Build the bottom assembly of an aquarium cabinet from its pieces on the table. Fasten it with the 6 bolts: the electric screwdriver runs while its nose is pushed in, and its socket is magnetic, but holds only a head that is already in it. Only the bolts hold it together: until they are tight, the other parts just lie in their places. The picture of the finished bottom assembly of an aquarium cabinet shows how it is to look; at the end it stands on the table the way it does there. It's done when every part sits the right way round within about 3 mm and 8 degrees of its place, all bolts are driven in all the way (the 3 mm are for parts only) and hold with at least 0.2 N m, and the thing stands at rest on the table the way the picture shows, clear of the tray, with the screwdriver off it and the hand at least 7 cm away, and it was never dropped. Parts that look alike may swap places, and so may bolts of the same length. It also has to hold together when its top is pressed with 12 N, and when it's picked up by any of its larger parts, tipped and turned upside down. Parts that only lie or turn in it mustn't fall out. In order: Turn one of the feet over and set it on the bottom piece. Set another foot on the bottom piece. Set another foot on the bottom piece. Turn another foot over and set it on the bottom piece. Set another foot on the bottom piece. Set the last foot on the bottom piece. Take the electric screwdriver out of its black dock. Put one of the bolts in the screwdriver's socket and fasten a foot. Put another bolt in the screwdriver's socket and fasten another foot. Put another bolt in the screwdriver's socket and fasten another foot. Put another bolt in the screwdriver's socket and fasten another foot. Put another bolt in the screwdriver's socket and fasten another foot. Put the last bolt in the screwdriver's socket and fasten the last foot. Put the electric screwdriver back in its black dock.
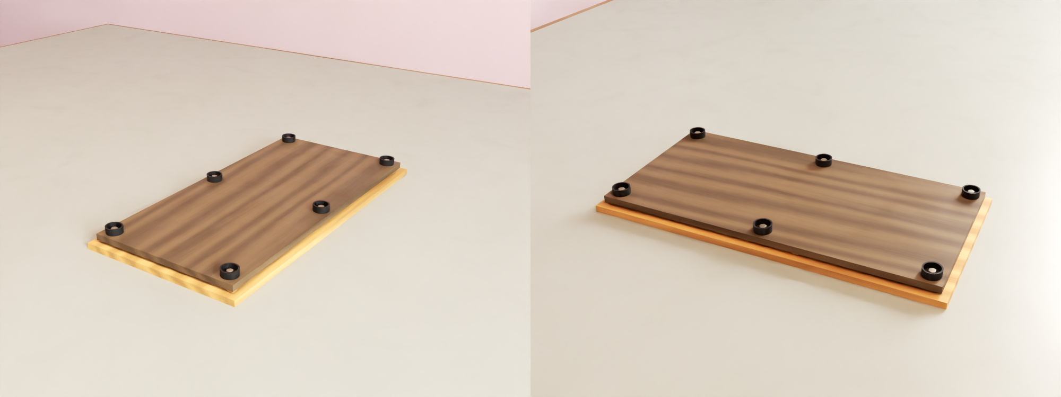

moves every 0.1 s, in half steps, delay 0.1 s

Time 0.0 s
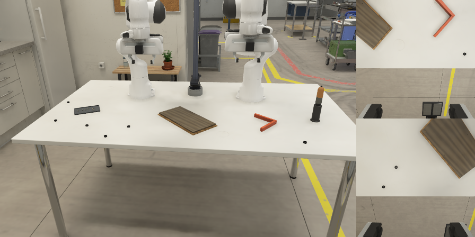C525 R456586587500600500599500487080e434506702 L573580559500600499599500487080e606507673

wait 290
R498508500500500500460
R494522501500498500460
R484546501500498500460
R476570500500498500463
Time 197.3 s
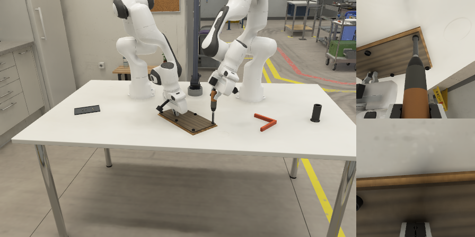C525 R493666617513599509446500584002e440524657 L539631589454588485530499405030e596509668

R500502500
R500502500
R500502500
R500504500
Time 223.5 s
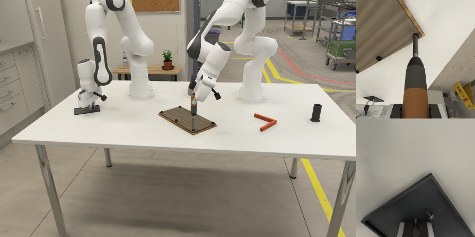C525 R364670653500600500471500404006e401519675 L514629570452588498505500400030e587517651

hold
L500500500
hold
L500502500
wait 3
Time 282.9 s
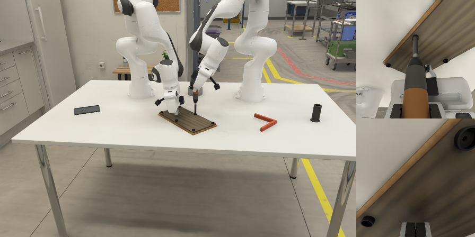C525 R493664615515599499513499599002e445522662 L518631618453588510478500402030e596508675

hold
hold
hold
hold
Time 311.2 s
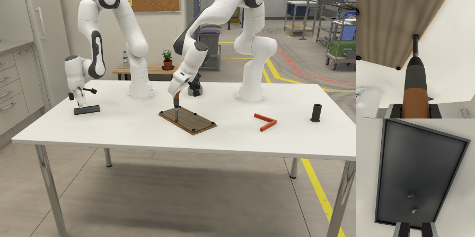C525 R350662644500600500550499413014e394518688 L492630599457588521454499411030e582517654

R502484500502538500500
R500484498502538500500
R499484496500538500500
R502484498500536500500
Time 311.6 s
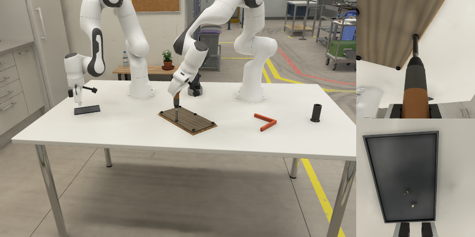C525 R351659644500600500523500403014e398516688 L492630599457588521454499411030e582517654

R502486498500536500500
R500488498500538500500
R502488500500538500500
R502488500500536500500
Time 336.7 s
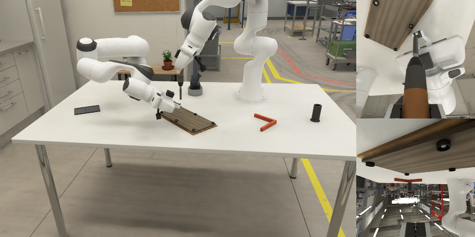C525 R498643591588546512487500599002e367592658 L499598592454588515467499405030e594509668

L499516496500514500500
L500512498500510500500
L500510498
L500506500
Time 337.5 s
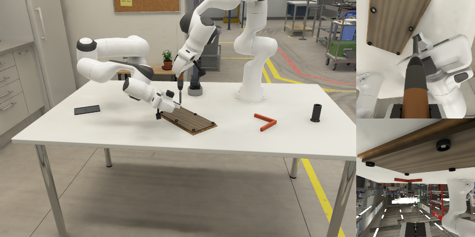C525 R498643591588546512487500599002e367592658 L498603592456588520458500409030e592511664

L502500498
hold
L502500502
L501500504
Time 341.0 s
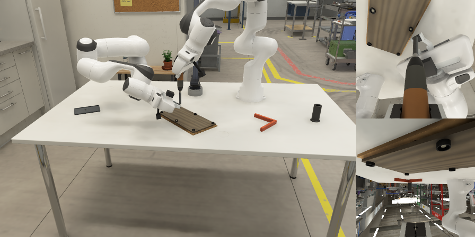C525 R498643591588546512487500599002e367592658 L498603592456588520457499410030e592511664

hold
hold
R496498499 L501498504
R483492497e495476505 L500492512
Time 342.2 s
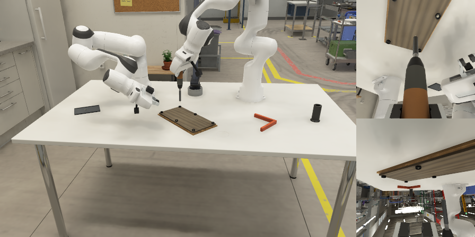C525 R469639594582557510491495600014e357576678 L497610619460588525445499417030e595508675

R391510528506506521500 L498530596502516500500
R394510530506506521500 L498532590502514500500
R394510534506506521500 L498534576500512498500
R397508536506506523500 L500542553500508498500
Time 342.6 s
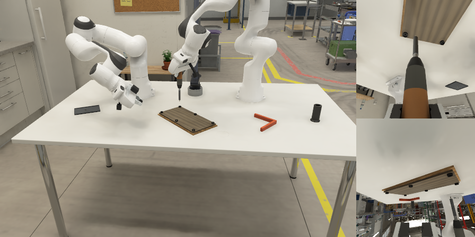C525 R446641600573568509497490600014e354565693 L497617640463588530436499423030e596507680

R395508538506508523500 L500542531500504500500
R398508541506508523500 L500534512
R400508543504510524500 L501522504
R403508547505510526500
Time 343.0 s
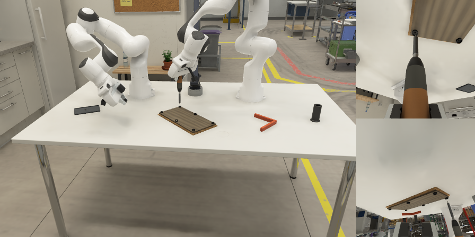C525 R421643609560580507506486599014e358551711 L497626647464588531433499426030e592508678

R403508549505510526500e529454558 L500502500
R404508551505510526500
R404510552503510526500
R406510554503512526500
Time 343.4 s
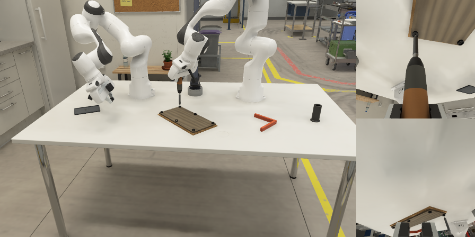C525 R403645618547588505515486598014e363544720 L497627648464588531433499426030e591508678

R408510554503512526500
R406510554501512528500
R407510556501512528500
R407508558501514526500e542470529
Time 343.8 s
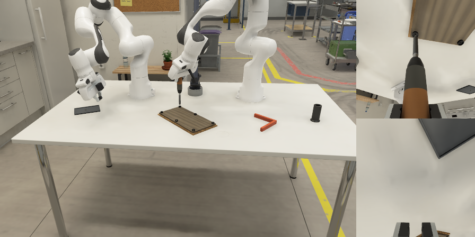C525 R381647631527596503528489595014e375533730 L497627648464588531433499426030e591508678

R409508560501514526500
R409510560499514527500
R417518556501512526500
R429534546504510530500e513478473
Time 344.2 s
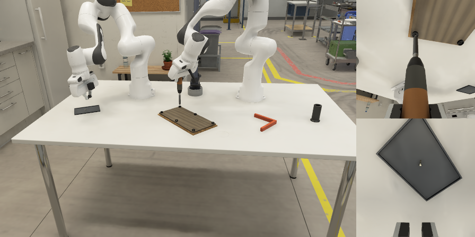C525 R364649642511599501538495593014e381528734 L497627647464588531433499426030e591508678

R451548532508506533500
R477556517510504531500e477498441
R493552505511500524500
R498540500507500517500
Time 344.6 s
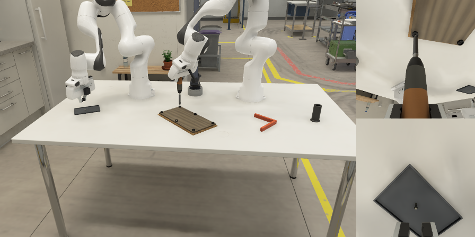C525 R353658650489599505543500590014e381526726 L497627648464588531433499426030e592508678

R500522498504500509500
R502508500503500504500
hold
R500500500
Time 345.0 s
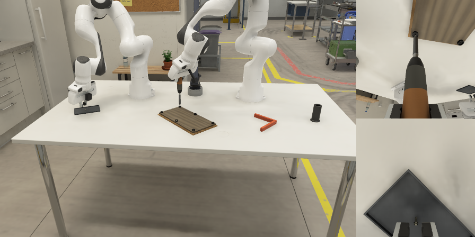C525 R352664650481598509543500590014e377528721 L497627647464588531433499426030e592508678

hold
hold
hold
hold
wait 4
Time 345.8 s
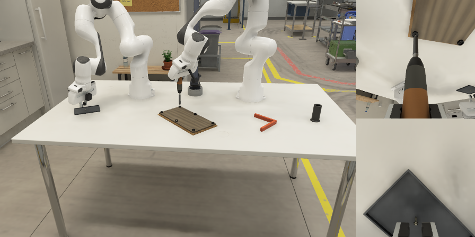C525 R352664650481598509543500590014e377528721 L497627647464588531433499426030e592508678

Re513484471
Re522472445
Re527470438
R500500500e526476444 L500498500
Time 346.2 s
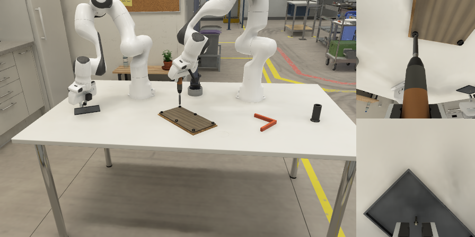C525 R353664650481598509543500590014e379525716 L497627647464588531433499426030e592508678

Re525480449
Re524484453
Re523486457
Re520490464
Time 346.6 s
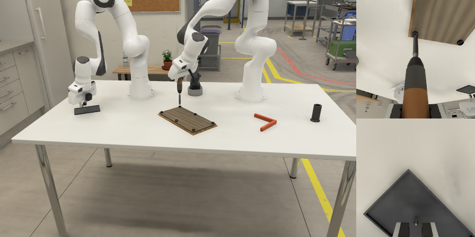C525 R353664650481598509543500590014e384521705 L497627647464588531433499426030e592508678

hold
hold
hold
hold
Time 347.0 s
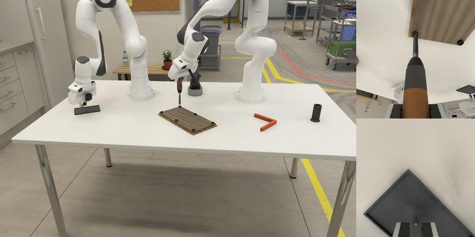C525 R353664650481598509543500590014e387519700 L497627647464588531433499426030e592508678

hold
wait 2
R500504500500500500495 L500500500
R498514500 L500502500
R498522502500502500500 L502504500
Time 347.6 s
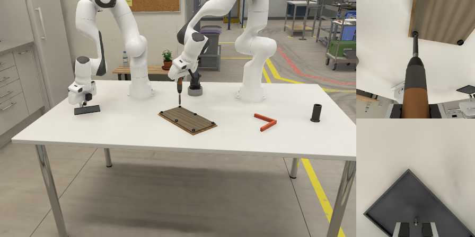C525 R352664650481598509543500590014e387520700 L497627647464588531433499426030e592508678

R498522502 L502506500
R500516500 L500504500
R500512500 L500502502
R500508500 L500500500
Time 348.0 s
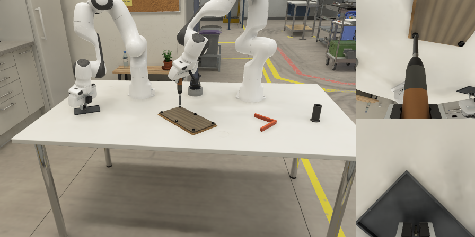C525 R352668650481598509544500590009e382523700 L497628647464588531433499426030e591508677

R500504500 L500502500
R500502500
R500504500
hold
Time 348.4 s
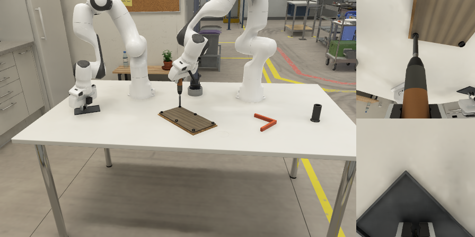C525 R352669650481598509544500590009e381524699 L497628648464588531433499426030e591509677

R500502500 L500500500
R500502500
hold
L500500500
L500502500
hold
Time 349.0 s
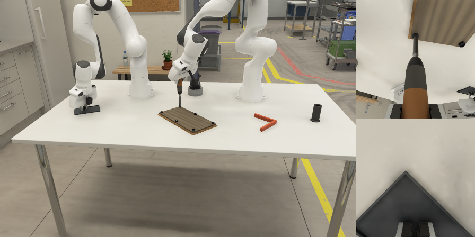C525 R352670650481598509544500590009e381524699 L497629648464588531433499426030e590509677

L500502500
hold
hold
hold
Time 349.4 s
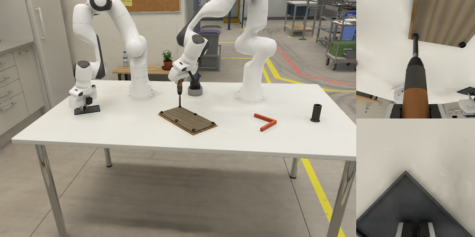C525 R352670650481598509544500590009e381524699 L497629648464588531433499426030e590509676

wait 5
R500502500500500500503
R500502500500500500503 L502500500
R500502500500500500491 L502502500
L502502498
hold
L502500500
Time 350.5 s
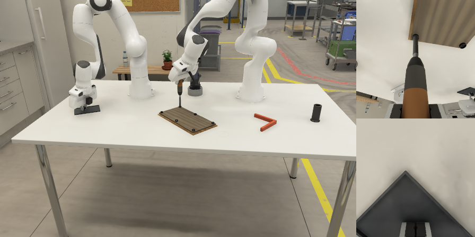C525 R352670650481598509544500590002e381524699 L497630647464588531433499426030e590509676

L501500504
hold
L496500503
L496500499
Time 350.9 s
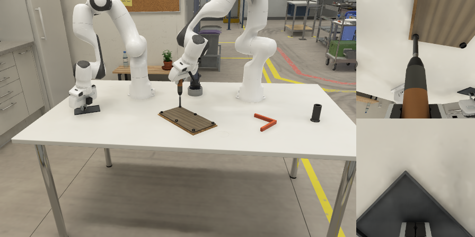C525 R352670650481598509544500590002e381524699 L497630648464588531433499426030e590509676

L497500496
hold
L501500496
L502500498
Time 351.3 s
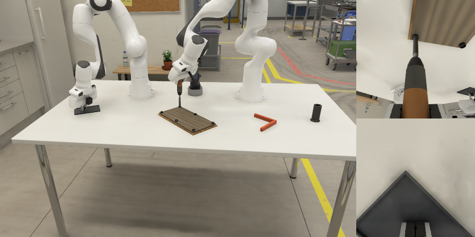C525 R352670650481598509544500590002e381524699 L497630647464588531433499426030e590509676

L502500502
hold
hold
hold
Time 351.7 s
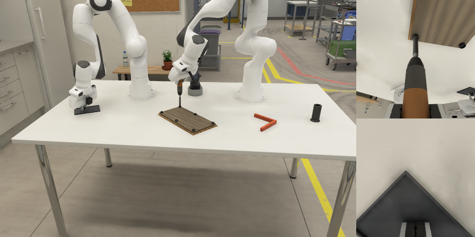C525 R352670650481598509544500590002e381524699 L497630648464588531433499426030e590509676

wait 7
L498500500
L498500502
hold
hold
hold
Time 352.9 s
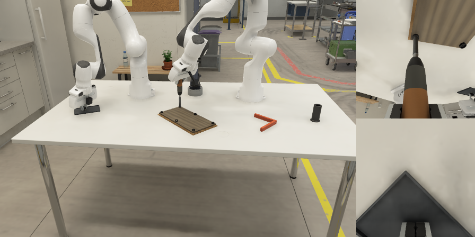C525 R352670650481598509544500590002e381524699 L497630648464588531433499426030e590509676

L500500500
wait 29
R500490500497500496500 L500502500
R502472500496500491500 L500504500
R502446498493500485500e539468535
R503430495490498479500e550462552 L502506500
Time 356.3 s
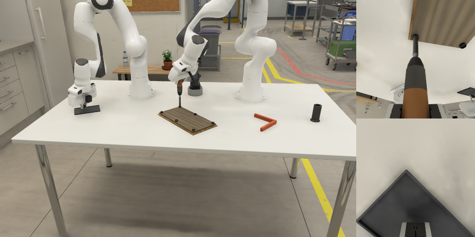C525 R353666650486599507544499590002e383522700 L497630648464588531433499426030e590509676

R508424488490494478500 L500506500
R526430465494486481500e561466519 L500506500
R544438443501476484500 L500506500
R554446429506470487500
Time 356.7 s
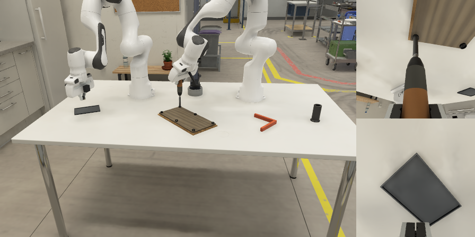C525 R356651645500600502537498593002e395514708 L497630648464588531433499426030e589509675

R559452424508468490500
R565460423508468490500
R569466424506468489500
R574474427506468489500
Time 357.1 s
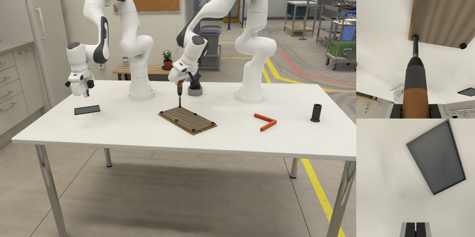C525 R369641629506599509514490599002e400512706 L497631648464588531433499426030e589509675

R578480428506466489500
R583486434506466489500
R588492437504468487500
R593496442504468487500
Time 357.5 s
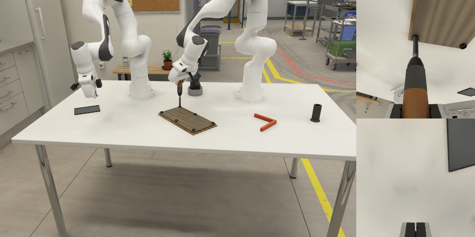C525 R386637615511598516488486598002e395514701 L497631648464588531433499426030e589509675

R594500448504468487500
R597502455503468485500
R599506461503468485500
R599506465501468486500
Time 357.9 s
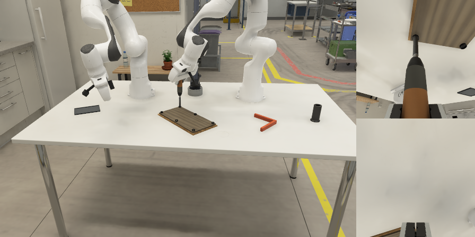C525 R407637604517596522464486592002e389519692 L497631648464588531433499426030e589509675

R602508469501470486500
R603512475501472486500
R604518481501472484500
R605522486501472484500
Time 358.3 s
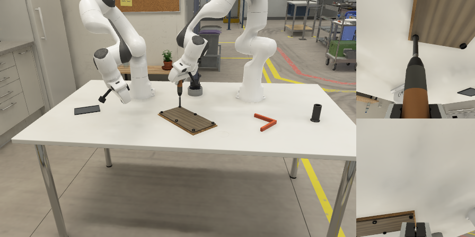C525 R431640598522593529440490580002e384528678 L497631648464588531433499426030e589509675

R604524491501472484500
R604524493499474486500
R604524493500480488500
R606522492500484490500
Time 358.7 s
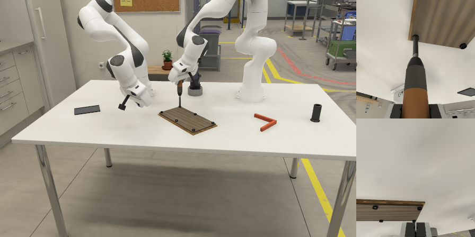C525 R451644596526591533427496568002e384534668 L497631648464588531433499426030e589509675

R604520491499488492500
R604518489499492494500e530536442
R604518489499494496500
R603516487
